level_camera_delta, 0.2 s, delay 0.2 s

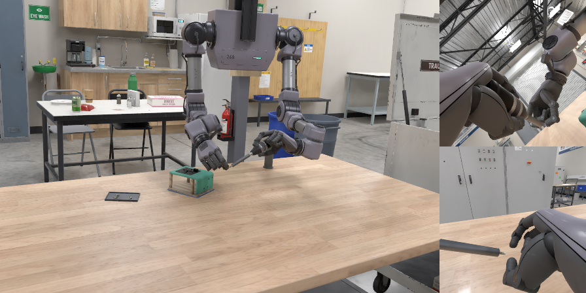R 51 438 1498, 63 73 -26, -10 -25 -96, 7, tips 15 31 109, 22 62 110, 5 43 74, -11 40 66, -27 38 59. L 165 372 1567, -79 42 -44, 45 89 5, 25, tips 15 -28 124, 22 -68 125, 5 -68 125, -12 -43 56, -28 -40 51. Base. Camera 560, 1 23 97, 100 -6 0

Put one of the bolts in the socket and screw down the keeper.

R497501497500500500501t501500500i500500500m500500500r500500500l500500500 L500499500500500500485t504469487i499516495m500513495r500501501l500501500 B500500500
